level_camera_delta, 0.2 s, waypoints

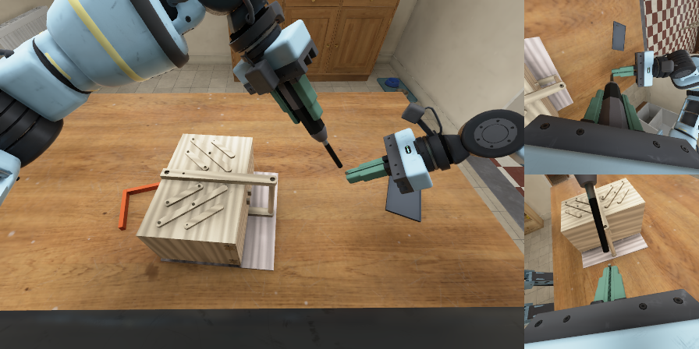R 190 360 283, -75 65 14, 19 1 98, 2. L 72 221 307, 59 80 -13, 66 -57 -49, 29. Base. Camera 583, 0 78 62, 100 0 0

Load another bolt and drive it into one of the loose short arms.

R500500500500500500498 L502501499500500500471
